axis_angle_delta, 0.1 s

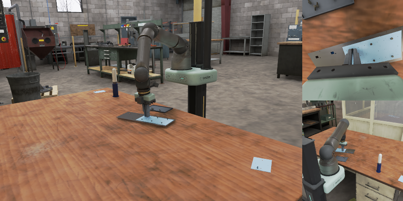R 574 295 784, -13 -3 -99, -16 99 -1, 5. Base. Camera 1322 1353 1209, -57 -78 -26, -80 60 -3

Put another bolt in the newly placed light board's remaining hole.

position: 0.0 0.1 -0.1; rotation: 0.16 -0.04 0.99 3.0
base: 0.0 0.0 0.0
